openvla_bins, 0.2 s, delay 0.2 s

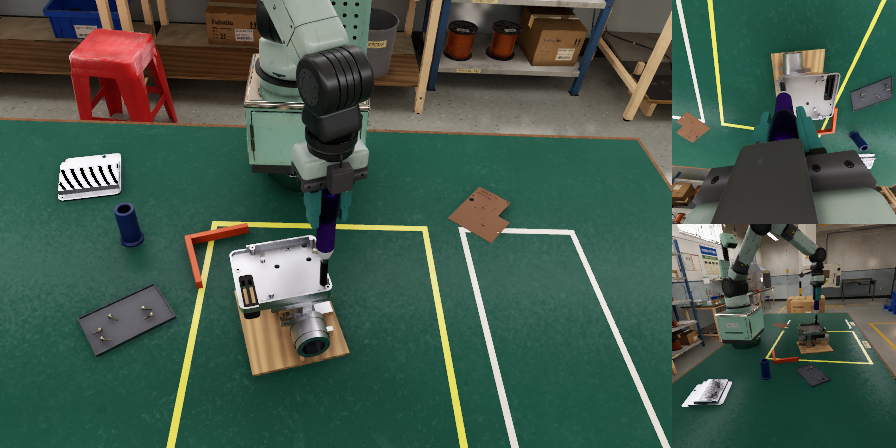R -13 -16 845, -5 71 70, -92 23 -31, 34. Camera 869, 5 -72 -70

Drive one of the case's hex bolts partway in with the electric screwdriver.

128 128 129 128 128 128 72
